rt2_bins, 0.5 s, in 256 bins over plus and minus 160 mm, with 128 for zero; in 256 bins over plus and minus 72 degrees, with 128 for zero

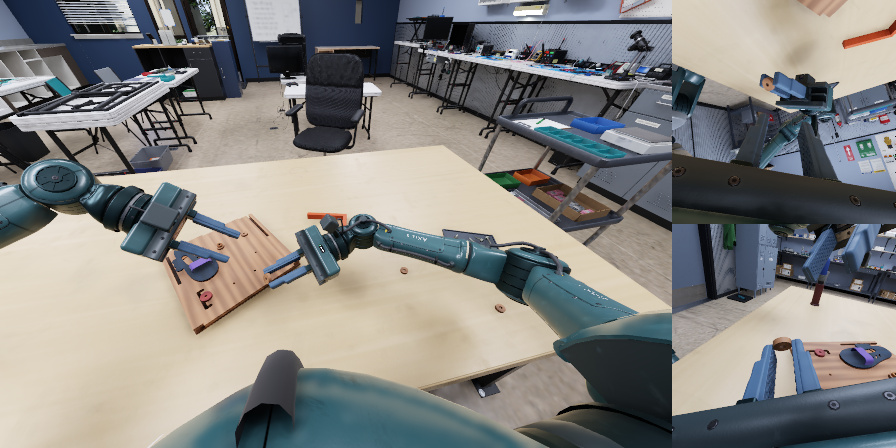R 389 49 123, -27 95 -14, 88 31 37, 19. L 407 111 209, -14 -81 -57, 80 -43 41, 34. Base. Head -12 42. Camera 111 -17 492, 73 -16 -67, -21 -98 0

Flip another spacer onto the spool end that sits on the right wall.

0 148 120 144 128 193 130 255 128 128 128 128 128 128 177 128 128 128 128 128
